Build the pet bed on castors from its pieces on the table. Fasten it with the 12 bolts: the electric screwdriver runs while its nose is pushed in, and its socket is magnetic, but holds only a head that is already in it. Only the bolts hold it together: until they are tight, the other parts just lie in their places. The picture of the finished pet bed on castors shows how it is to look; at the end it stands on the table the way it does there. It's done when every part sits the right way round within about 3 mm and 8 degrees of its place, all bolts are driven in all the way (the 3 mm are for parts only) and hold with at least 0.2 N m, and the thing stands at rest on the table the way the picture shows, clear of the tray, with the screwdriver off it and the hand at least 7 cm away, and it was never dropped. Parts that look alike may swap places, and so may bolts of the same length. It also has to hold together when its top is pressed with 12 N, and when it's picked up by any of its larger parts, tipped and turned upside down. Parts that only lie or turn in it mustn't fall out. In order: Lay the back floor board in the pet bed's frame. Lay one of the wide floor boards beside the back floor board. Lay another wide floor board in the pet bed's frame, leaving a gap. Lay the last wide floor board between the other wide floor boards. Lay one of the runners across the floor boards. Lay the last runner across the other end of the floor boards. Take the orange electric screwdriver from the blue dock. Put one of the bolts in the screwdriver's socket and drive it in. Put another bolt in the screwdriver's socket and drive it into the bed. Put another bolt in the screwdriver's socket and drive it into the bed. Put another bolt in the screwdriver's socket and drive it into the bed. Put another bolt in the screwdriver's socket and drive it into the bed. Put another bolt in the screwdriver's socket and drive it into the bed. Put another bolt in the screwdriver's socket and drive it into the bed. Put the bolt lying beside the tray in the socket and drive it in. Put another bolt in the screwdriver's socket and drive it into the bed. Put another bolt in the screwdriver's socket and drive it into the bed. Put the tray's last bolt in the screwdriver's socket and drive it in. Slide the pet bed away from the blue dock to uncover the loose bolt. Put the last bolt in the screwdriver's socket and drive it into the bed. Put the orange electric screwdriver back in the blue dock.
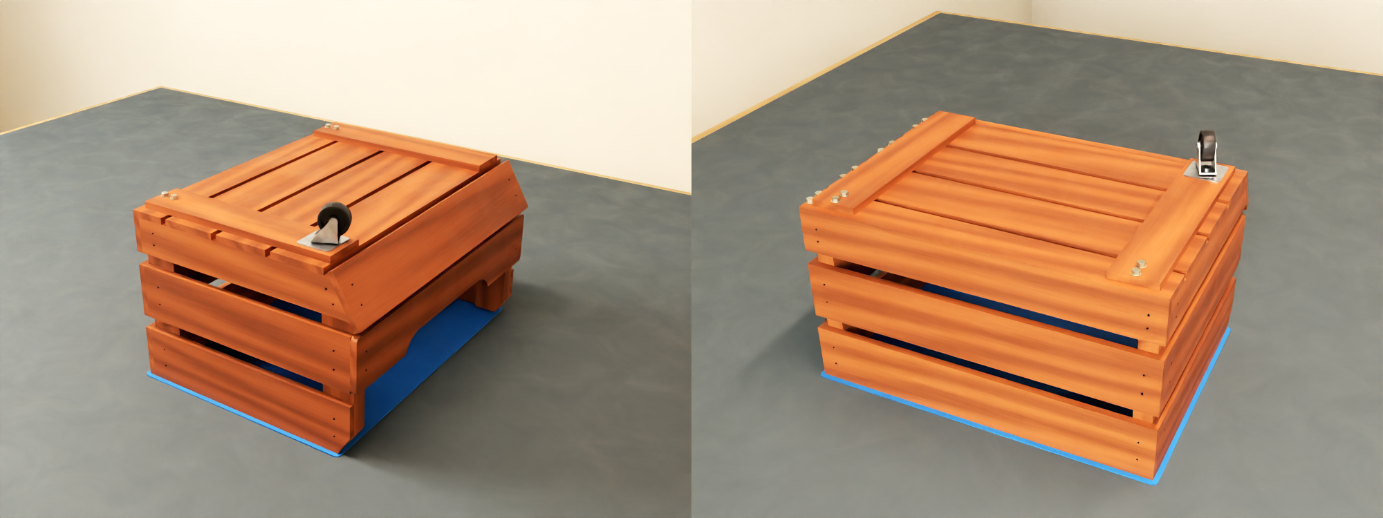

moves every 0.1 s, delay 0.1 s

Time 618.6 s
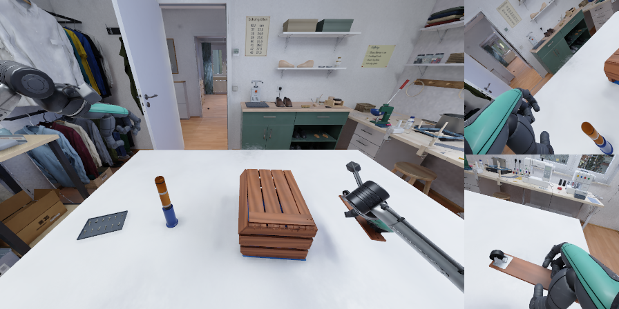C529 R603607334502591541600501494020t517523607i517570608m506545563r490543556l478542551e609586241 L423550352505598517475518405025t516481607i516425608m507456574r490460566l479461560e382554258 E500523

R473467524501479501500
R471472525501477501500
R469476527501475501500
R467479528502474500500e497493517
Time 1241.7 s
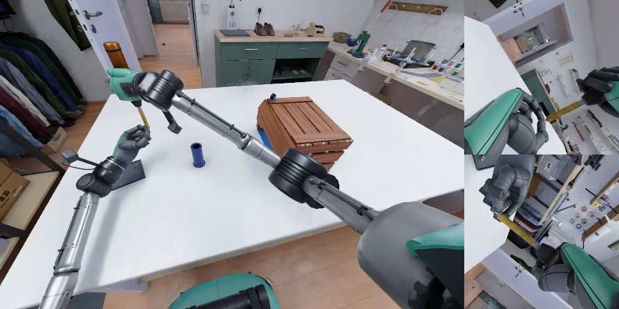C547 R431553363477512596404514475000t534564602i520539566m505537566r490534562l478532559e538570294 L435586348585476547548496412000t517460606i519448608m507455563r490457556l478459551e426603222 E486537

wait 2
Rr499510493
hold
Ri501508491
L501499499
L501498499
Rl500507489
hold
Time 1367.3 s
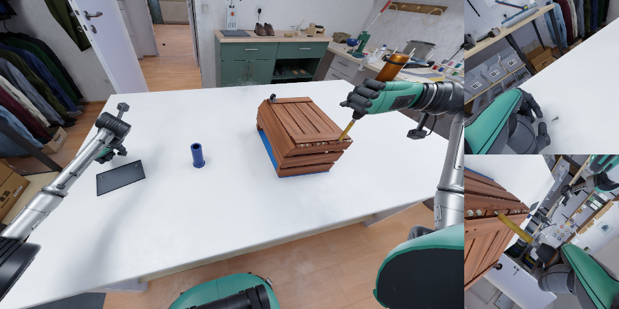C547 R580549350452512587414514451000t534564602i520539566m505537566r491534562l478532559e602583257 L394617346499597522600500505001t518465606i518441608m507456574r490460566l479461559e407577252 E486537

R499500499
R499501499
R499501499i501508491
hold
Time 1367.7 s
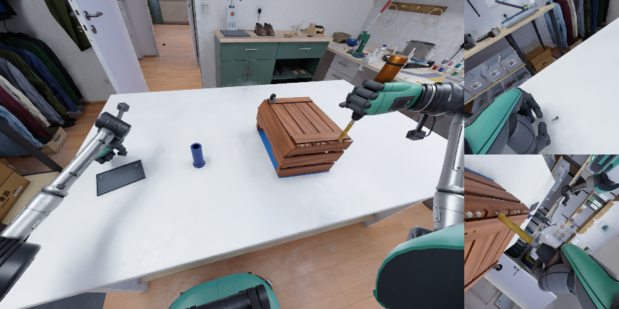C547 R580549350452512587414514451000t534564602i520539566m505537566r491534562l478532559e602584257 L394617346499597522600500505001t518465606i518441608m507456574r490460566l479461559e407577252 E486537

R500500500
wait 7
R500500499
R501500499
hold
R502500500
R502500501
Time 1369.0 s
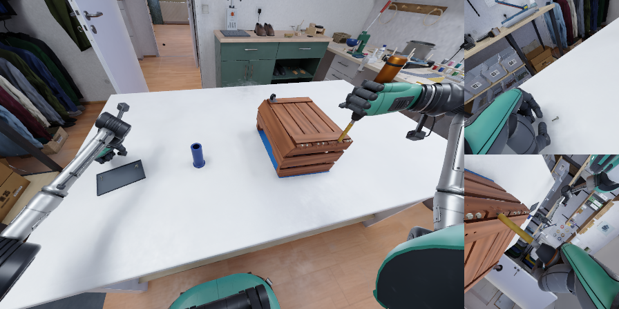C547 R580549350452512587414514451000t534564602i520539566m505538566r491534562l478532559e602583257 L394617346499597522600500505001t518465606i518441608m507456574r490460566l479461559e408577252 E486537

R502500502
hold
R500500502
R499500501
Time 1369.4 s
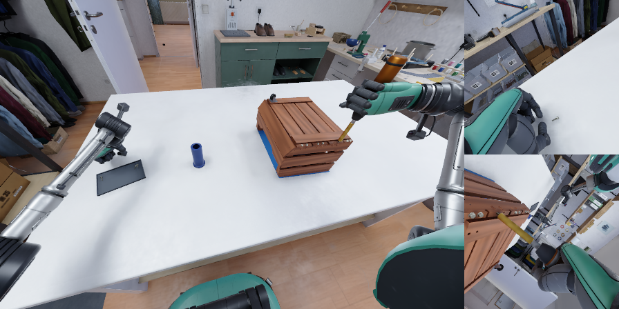C547 R581549351452513587414514450000t534564602i520539566m505538566r491534562l478532559e602583258 L394617346499597522600500505001t518465606i518441608m507456574r490460566l479461559e407577252 E486537

R498500501
R498500500r498510493
R498500499
R499500498
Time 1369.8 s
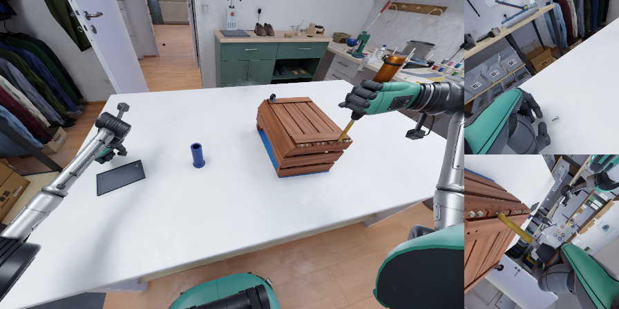C547 R580549351452513587414514450000t534564602i520539566m505537566r490534562l478532559e602583258 L394617346499597522600500505001t518465606i518441608m507456574r490460566l479461559e407577252 E486537

hold
R500500498
R501499499
R501499499r499510493
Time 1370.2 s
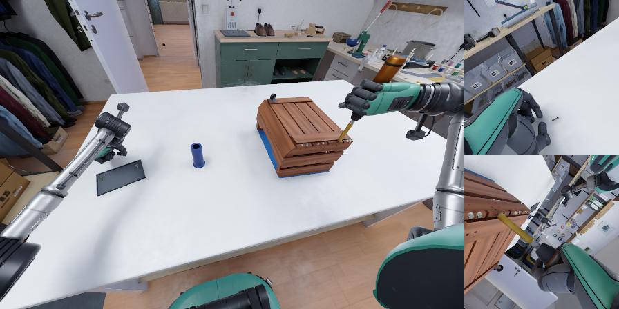C547 R580549350452512587414515450000t534564602i520539566m505538566r490534562l478532559e602583257 L394617346499597522600500505001t518465606i518441608m507456574r490460566l479461559e407577252 E486537

R502499500
hold
R501500501
R500500501i500507490
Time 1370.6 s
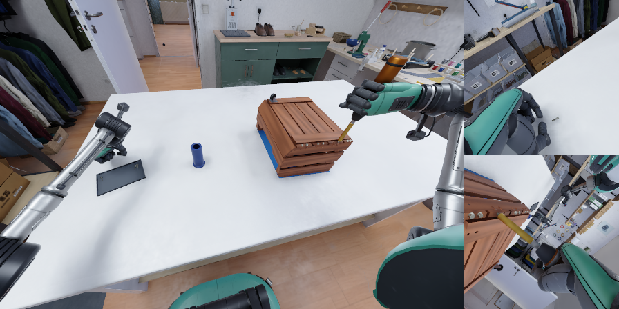C547 R581549350452512587414514451000t534564602i520539566m505538566r490534562l478532559e602583257 L394617346499597522600500505001t518465606i518441608m507456574r490460566l479461559e407577252 E486537

R499500501
hold
hold
R499500500
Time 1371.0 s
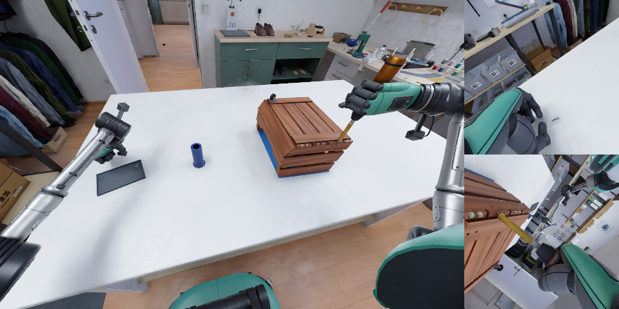C547 R580550351452512587414514451000t534564602i520539566m505537566r490534562l478532559e602583258 L394617346499597522600500505001t518465606i518441608m507456574r490460566l479461559e407577252 E486537

hold
R499499499
R500499499
hold
hold
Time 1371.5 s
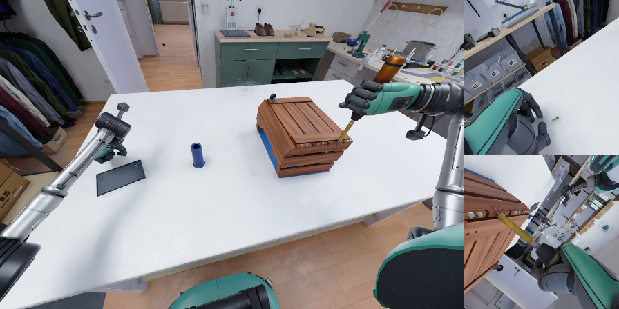C547 R580549350452512587414514450000t534564602i520539566m505537566r490534562l478532559e602583257 L394617346499597522600500505001t518465606i518441608m507456574r490460566l479461559e407577252 E486537

R501499499
hold
R500500500
hold
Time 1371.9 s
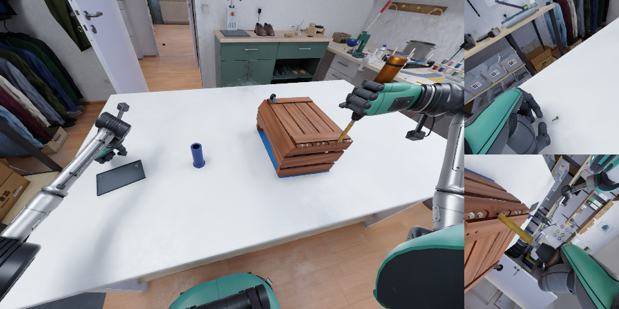C547 R580549350452512587414514451000t534564602i520539566m505537566r490534562l478532559e602583257 L394617346499597522600500505001t518465606i518441608m507456574r490460566l479461559e407577252 E486537

hold
Rr499510492
Ri501508491
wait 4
Rr499510493
hold
R500500500
R500501500
R500502501
R500503501
hold
R500503500
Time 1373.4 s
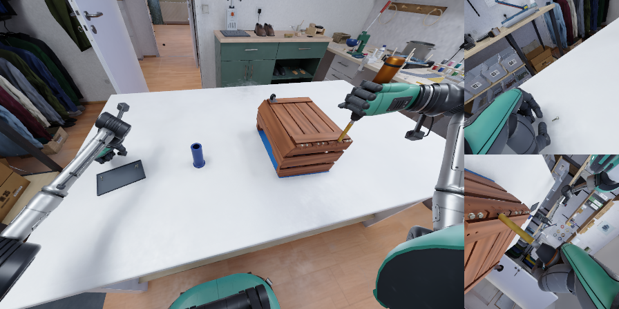C547 R580550351452513587414514450000t534564602i520539566m505537566r491534562l478532559e602583258 L394617346499597522600500505001t518465606i518441608m507456574r490460566l479461559e408578252 E486537

hold
R500503500
hold
R500503501
